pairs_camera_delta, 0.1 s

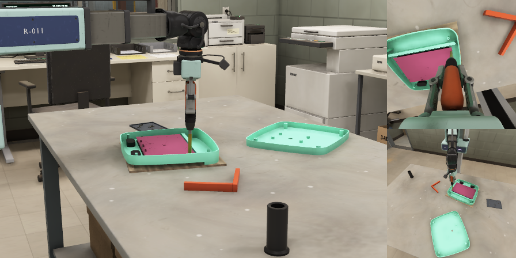R -10 -61 1565, -2 97 24, 6 25 -97, 30. Base. Camera 473, -1 -97 -23

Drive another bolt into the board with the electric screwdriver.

position x=-2 y=+2 z=+1 rotation rx=+0.7 ry=+0.5 rz=-0.6 grip=-10 | base forward=+0 left=+0 turn_left=+0.0
